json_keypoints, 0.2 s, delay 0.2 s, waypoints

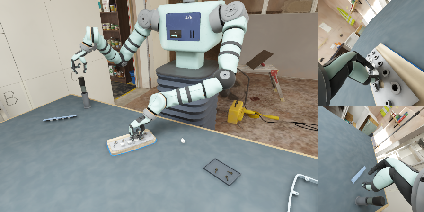R 401 -445 277, 0 0 -100, 76 -65 0, 15, tips 13 20 104, 13 59 105, 5 36 62. L 477 -41 33, 13 -8 -99, -83 54 -15, 9, tips 12 -23 104, 13 -53 106, 5 -37 54. Base. Camera 1032 449 549, -75 -49 -44, -52 85 -4
{"right": {"points": [401.5, -445.3, 396.7, 388.0, -433.9, 276.7, 414.5, -456.5, 276.6], "thumb": [12.8, 20.1, 104.4], "index": [13.1, 58.5, 105.1], "middle": [4.8, 36.5, 62.5]}, "left": {"points": [461.8, -31.5, 151.2, 465.5, -33.1, 30.4, 489.5, -48.8, 34.8], "thumb": [11.9, -23.4, 104.2], "index": [12.9, -53.2, 105.5], "middle": [5.5, -36.9, 54.2]}, "base": [0.0, 0.0, 0.000]}

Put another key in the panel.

{"right": {"points": [402.2, -444.8, 397.4, 388.1, -433.1, 277.6, 414.6, -455.4, 277.3], "thumb": [12.1, 20.2, 104.4], "index": [13.0, 57.8, 105.1], "middle": [4.7, 36.6, 62.7]}, "left": {"points": [461.5, -30.9, 151.2, 469.0, -35.0, 31.1, 485.5, -45.7, 34.1], "thumb": [12.5, -26.9, 103.2], "index": [13.4, -48.1, 104.1], "middle": [5.4, -37.0, 54.1]}, "base": [-0.1, -0.5, 0.000]}
